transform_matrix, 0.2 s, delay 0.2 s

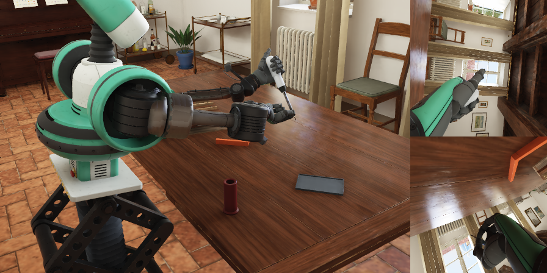R 731 -1 158, 94 -32 7, 30 76 -58, 0, tips 17 40 106, 19 55 108, 7 45 63, -10 43 56, -22 41 51. L 745 97 361, 51 -50 70, -82 -53 22, 0, tips 69 -94 79, 21 -34 76, 5 -28 64, -10 -27 61, -26 -30 66. Base. Camera -230 -1033 706, 44 79 -41, 86 -50 -4
right matrix: -0.136 0.301 0.944 0.731 -0.568 0.757 -0.323 -0.001 -0.812 -0.580 0.068 0.158; gripper: 0.000; thumb: 0.017 0.040 0.106; index: 0.019 0.055 0.108; middle: 0.007 0.045 0.063; ring: -0.010 0.043 0.056; little: -0.022 0.041 0.051
left matrix: -0.261 -0.818 0.513 0.745 0.685 -0.531 -0.498 0.097 0.680 0.221 0.699 0.361; gripper: 0.000; thumb: 0.069 -0.094 0.079; index: 0.021 -0.034 0.076; middle: 0.005 -0.028 0.064; ring: -0.010 -0.027 0.061; little: -0.026 -0.030 0.066
base: 0.000 0.000 0.000

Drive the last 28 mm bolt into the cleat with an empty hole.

right matrix: -0.136 0.301 0.944 0.731 -0.568 0.757 -0.323 -0.001 -0.812 -0.580 0.068 0.157; gripper: 0.004; thumb: 0.017 0.033 0.106; index: 0.018 0.060 0.108; middle: 0.007 0.043 0.069; ring: -0.010 0.041 0.059; little: -0.022 0.040 0.055
left matrix: -0.263 -0.818 0.512 0.744 0.683 -0.533 -0.499 0.096 0.681 0.218 0.699 0.363; thumb: 0.064 -0.095 0.080; index: 0.021 -0.034 0.070; middle: 0.005 -0.031 0.059; ring: -0.011 -0.028 0.057; little: -0.026 -0.031 0.061
